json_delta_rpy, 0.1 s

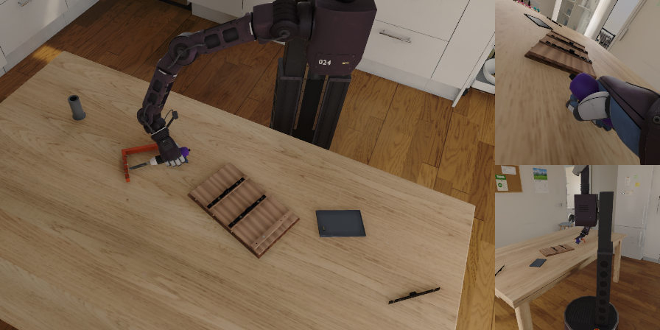R 227 -472 0, 3 32 -95, 89 42 17, 0, tips 30 51 88, 16 30 65, 4 28 63, -7 23 59, -18 24 56. Base. Camera 1171 -317 1208, -62 5 -79, 1 100 6

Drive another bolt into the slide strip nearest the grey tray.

{"arm": {"ring": {"ring_x": 0.3, "ring_y": 0.9, "ring_z": -0.1}}}
